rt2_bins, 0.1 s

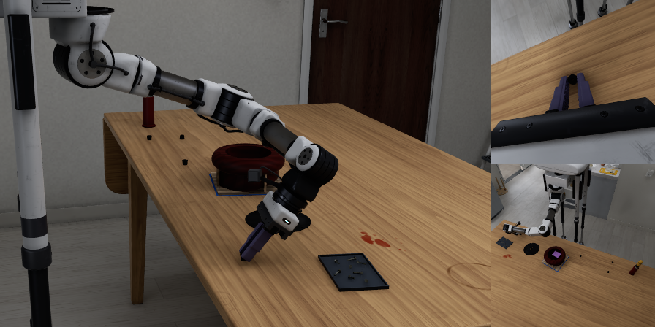R 514 -296 780, -58 10 -81, 17 99 0, 15. Base. Camera 84 -1475 1347, 32 90 -29, 94 -33 3

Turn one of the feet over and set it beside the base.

0 128 128 129 125 114 128 232 128 128 128
